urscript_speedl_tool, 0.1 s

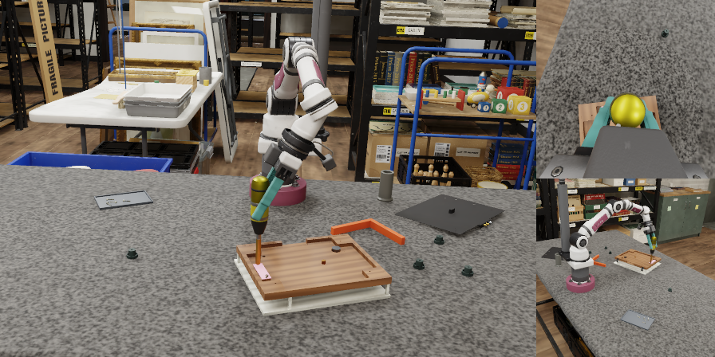R -6 437 1065, -46 89 -3, -10 -2 100, 37. Camera 608, 1 33 94, 100 -4 0

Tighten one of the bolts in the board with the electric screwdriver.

speedl(in_tool([0.003, 0.001, 0.002, 0.02, 0.00, 0.03]), a=5)
rq_move(253)
